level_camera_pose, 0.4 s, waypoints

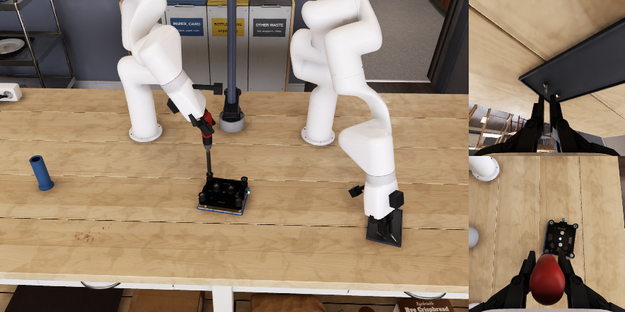R -86 690 1005, 50 86 -3, -4 -1 -100, 34. L 416 887 784, 21 94 -26, 79 0 62, 8. Camera 936, 0 63 78, 100 1 0
R478673501550586497496499400034 L604722446521594474579500562008

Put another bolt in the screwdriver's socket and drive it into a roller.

R478673501550586497496499400000 L604722446521594474579500562009
